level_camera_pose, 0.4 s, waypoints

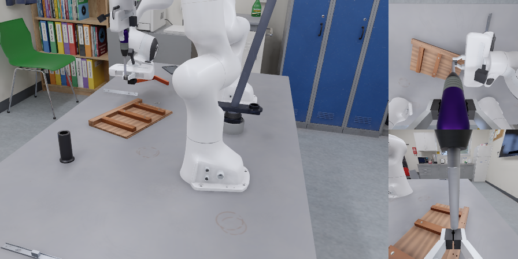R -271 488 1489, -19 9 -98, -98 1 19, 2. L -273 309 1478, 2 100 0, 19 -1 98, 35. Camera 632, 2 44 90, 100 -5 0
R432622622481509402402501519002 L432577619502600500519499598035

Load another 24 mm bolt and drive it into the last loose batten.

R432622622481507402402500519003 L432579619502600500519500598000
